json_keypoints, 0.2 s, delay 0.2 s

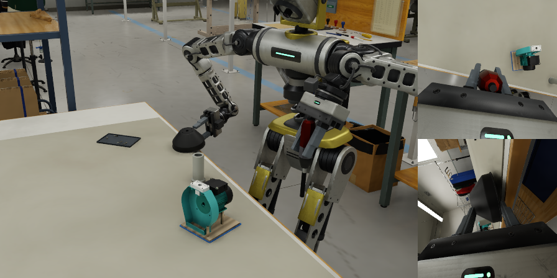R 148 -381 43, 97 13 -21, -21 -3 -98, 54. L 468 348 304, 46 -12 -88, -26 -97 -1, 30. Base. Camera 1278 920 724, -62 -68 -38, -74 67 1
{"right": {"points": [31.8, -397.0, 68.3, 155.7, -380.1, 79.2, 140.5, -382.5, 7.2]}, "left": {"points": [412.2, 361.8, 409.8, 461.3, 323.4, 304.2, 474.2, 371.8, 304.5]}, "base": [0.0, 0.0, 0.000]}

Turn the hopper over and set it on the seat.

{"right": {"points": [47.9, -395.7, 101.7, 168.9, -379.2, 107.7, 162.3, -380.5, 61.5]}, "left": {"points": [411.7, 361.8, 410.7, 464.8, 337.8, 305.3, 470.0, 357.3, 305.4]}, "base": [-0.2, 0.0, 0.000]}
